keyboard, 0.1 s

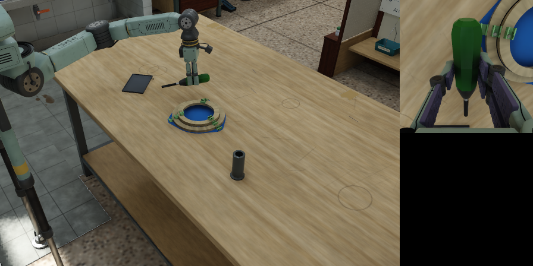R -24 842 1422, 8 99 -7, -13 -6 -99, 33. Base. Camera 927, 0 62 78, 100 0 0

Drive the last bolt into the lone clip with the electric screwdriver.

> a7 f1 w18 e3 l1 x13
